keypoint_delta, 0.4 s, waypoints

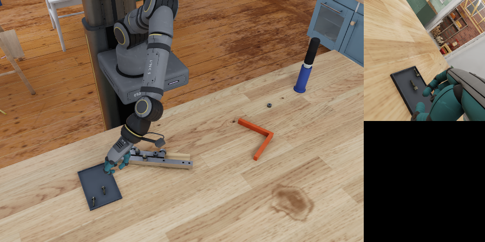R -183 801 609, -16 99 -2, -74 -13 -66, 6, tips 15 26 90, 15 53 92, 5 36 62. Base. Camera 846, 1 70 72, 100 -1 0

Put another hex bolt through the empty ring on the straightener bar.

R440521487557498467539504479t500500500i500500500m500500501
